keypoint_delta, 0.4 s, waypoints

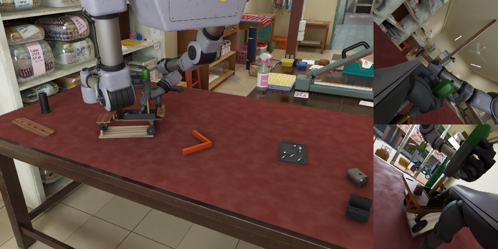R -180 568 1306, -29 90 -32, -61 -44 -66, 71, tips 15 -12 123, 26 105 125, 5 44 74, -11 40 66, -27 38 59. L -176 387 1262, 100 -1 4, 4 5 -100, 27, tips 16 -24 124, 22 -66 125, 5 -66 125, -12 -66 122, -31 -62 109. Base. Camera 1391, 0 43 90, 100 1 0

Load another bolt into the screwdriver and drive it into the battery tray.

R501508500497498496502502502t500500500i500500500m500500500r500500500l500500500 L500497498500500516501501486t500467488i499520493m500507498r499504499l500500500 B500500500
